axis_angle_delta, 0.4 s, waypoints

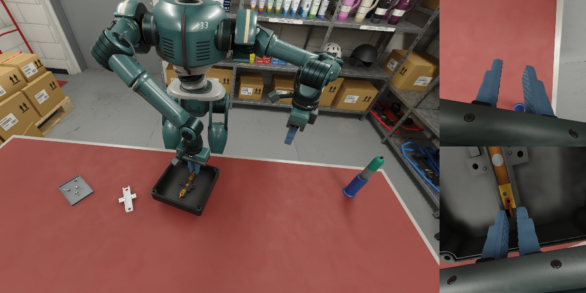R 423 68 57, -1 0 -100, -27 -96 0, 12. L 411 378 257, 0 0 -100, -94 34 0, 26. Base. Camera 899 171 677, -70 -2 -71, -8 100 5

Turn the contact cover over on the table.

right position: 0.0 0.0 0.4; rotation: 0.47 0.84 -0.28 0.1; gripper: 1.4
left position: 0.0 0.0 0.0
base: 0.0 0.0 0.0
